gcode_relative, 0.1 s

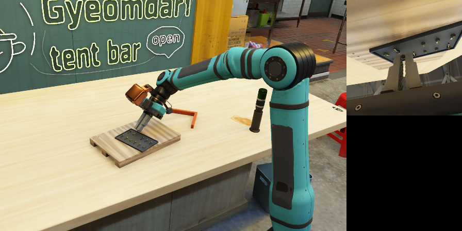R 691 188 64, -10 70 -71, -99 -14 0, 6. Base. Camera -257 784 725, 68 -56 -47, -60 -80 7

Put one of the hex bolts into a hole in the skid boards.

G91 G1 X9.6 Y-5.0 Z2.9 A-7.5 B-0.6 C-0.1 S0.0
